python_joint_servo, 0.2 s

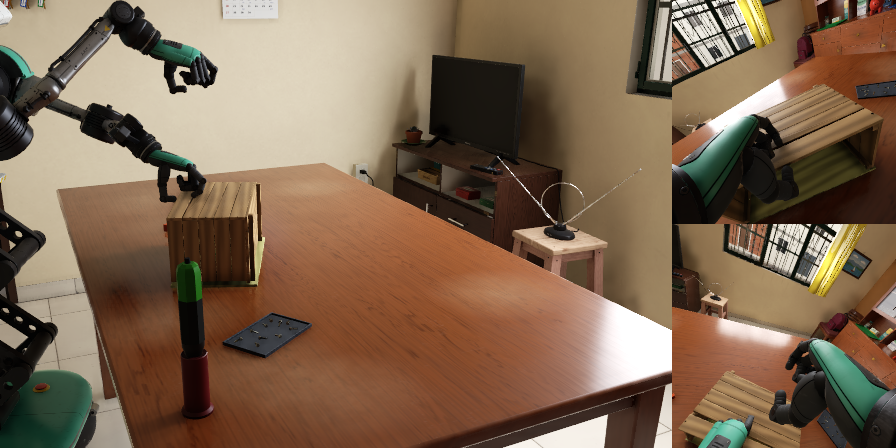R joints 86 45 -46 97 59 -82 47, 614 -177 401, 21 26 -94, 98 -6 20, 20, tips 17 22 106, 17 71 107, 6 44 74, -10 40 66, -21 39 59. L joints 73 4 -75 82 21 -67 81, 574 -175 149, 18 -32 -93, -98 5 -20, 21, tips 17 -22 106, 17 -71 108, 6 -44 69, -10 -41 61, -22 -40 56. Torso joints 234. Base. Camera 765 -1743 582, 10 95 -30, 99 -10 0
right.servo_j([1.503, 0.783, -0.796, 1.696, 1.028, -1.432, 0.825])
right.gripper.move(0.020)
right.move_thumb(0.017, 0.022, 0.106)
right.move_index(0.017, 0.071, 0.107)
right.move_middle(0.006, 0.044, 0.074)
right.move_ring(-0.010, 0.040, 0.066)
right.move_little(-0.021, 0.039, 0.059)
left.servo_j([1.267, 0.061, -1.317, 1.423, 0.366, -1.163, 1.407])
left.gripper.move(0.021)
left.move_thumb(0.017, -0.022, 0.106)
left.move_index(0.017, -0.071, 0.108)
left.move_middle(0.006, -0.044, 0.069)
left.move_ring(-0.010, -0.041, 0.061)
left.move_little(-0.022, -0.040, 0.056)
torso.move(0.234)
base.move(0.000, 0.000, 0.000)

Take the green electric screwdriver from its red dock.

left.servo_j([1.270, 0.057, -1.314, 1.412, 0.370, -1.159, 1.401])
left.move_thumb(0.017, -0.023, 0.106)
left.move_index(0.017, -0.071, 0.107)
left.move_middle(0.006, -0.044, 0.073)
left.move_ring(-0.010, -0.041, 0.063)
left.move_little(-0.022, -0.040, 0.058)
